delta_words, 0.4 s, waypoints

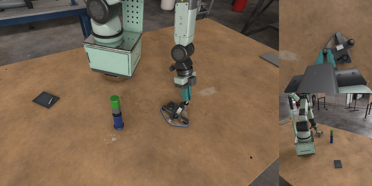R 242 516 439, 26 91 -33, -78 -1 -63, 13. Camera 605, 2 75 67, 100 -3 0

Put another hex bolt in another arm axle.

R left 4 down 5 away 5 tipnear 6 tipright 4 close 13
